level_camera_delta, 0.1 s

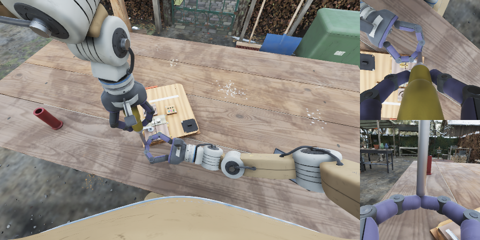R -124 497 216, -98 0 19, 19 0 98, 0, tips 0 -6 129, 0 6 130. L -119 360 216, 0 100 -2, -91 -1 -42, 22, tips 0 20 146, 0 -19 146. Base. Head 0 57. Camera 597, 0 84 54, 100 0 0

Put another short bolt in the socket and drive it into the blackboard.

R500500500t500504497i500494497 L500498499500500500485t500470485i500543473
